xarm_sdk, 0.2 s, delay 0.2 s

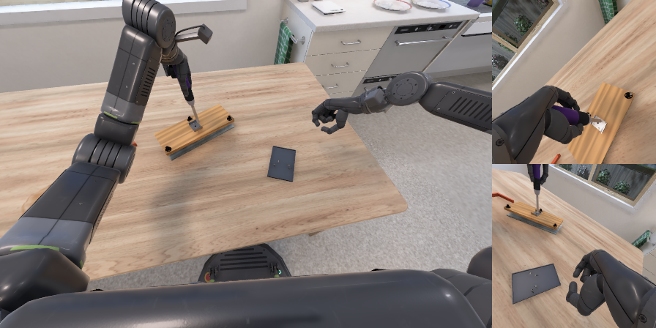R 482 -270 154, -13 28 -95, 87 49 2, 2, tips 17 35 106, 18 59 107, 6 43 74, -10 40 66, -22 39 60. L 618 159 225, -9 5 -100, -99 -10 8, 23, tips 15 -27 124, 23 -65 125, 6 -65 125, -11 -42 57, -22 -42 51. Base. Head -3 53. Camera 110 -6 555, 53 -3 -85, -6 -100 0
right.set_servo_cartesian([481.8, -270.5, 154.4, 178.7, -18.1, 119.5])
right.set_gripper_position(14)
right.move_thumb(17.5, 34.5, 106.4)
right.move_index(18.3, 59.0, 107.4)
right.move_middle(6.1, 43.3, 74.3)
right.move_ring(-9.6, 40.4, 66.4)
right.move_little(-21.6, 39.4, 59.9)
left.set_servo_cartesian([617.7, 158.9, 225.2, 175.4, 3.1, -84.8])
left.set_gripper_position(204)
left.move_thumb(14.8, -27.3, 124.1)
left.move_index(23.5, -65.4, 124.8)
left.move_middle(6.3, -65.1, 124.8)
left.move_ring(-10.7, -42.3, 56.6)
left.move_little(-22.0, -41.7, 51.2)
base.move(0.0, 0.0, 0.0)
head.move(-3.4, 52.8)

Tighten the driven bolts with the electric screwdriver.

right.set_servo_cartesian([481.7, -270.5, 154.5, 178.7, -18.0, 119.4])
right.set_gripper_position(11)
right.move_thumb(17.5, 34.6, 106.4)
right.move_index(18.1, 59.1, 107.3)
right.move_middle(6.1, 43.2, 74.3)
right.move_ring(-9.7, 40.2, 65.7)
right.move_little(-21.5, 39.4, 59.5)
left.set_servo_cartesian([617.0, 159.0, 212.9, 175.4, 3.0, -84.8])
left.set_gripper_position(74)
left.move_thumb(15.9, -50.3, 116.1)
left.move_index(21.8, -54.4, 121.3)
left.move_middle(5.9, -53.7, 120.2)
left.move_ring(-10.6, -42.9, 55.3)
left.move_little(-21.3, -40.9, 51.4)
